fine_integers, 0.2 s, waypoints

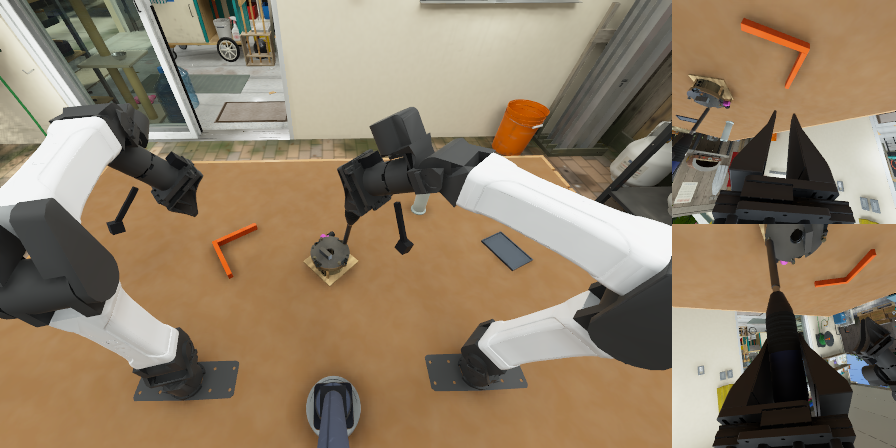R 338 -56 988, 58 52 -62, -67 75 0, 37. L 372 322 944, 32 -39 -86, 78 63 1, 21. Camera -82 -2 1403, 66 -2 -75, -3 -100 0
33833,-5609,98817,-8105,21210,3903,3733,37237,32164,94417,11428,23891,-2983,2057

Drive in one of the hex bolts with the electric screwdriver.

34657,-4944,98938,-8304,21799,3748,2733,37232,32167,94413,11424,23900,-2982,2057
